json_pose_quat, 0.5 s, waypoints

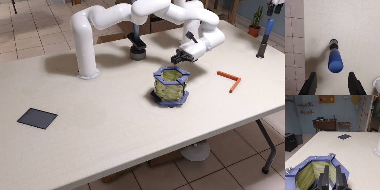R 387 34 940, 12 -98 -17, -99 -12 -1, 12. L 305 697 1044, 0 0 -100, 10 -99 0, 56. Camera 1307 -566 1572, -72 33 -62, 42 91 0
{"right": {"position": [0.387, 0.034, 0.940], "rotation": [0.425, 0.569, -0.509, 0.487], "gripper": 0.012}, "left": {"position": [0.305, 0.697, 1.044], "rotation": [0.000, -0.999, -0.051, 0.000], "gripper": 0.056}}

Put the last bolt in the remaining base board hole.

{"right": {"position": [0.493, -0.078, 0.982], "rotation": [0.283, 0.504, -0.725, 0.375]}, "left": {"position": [0.305, 0.697, 1.045]}}
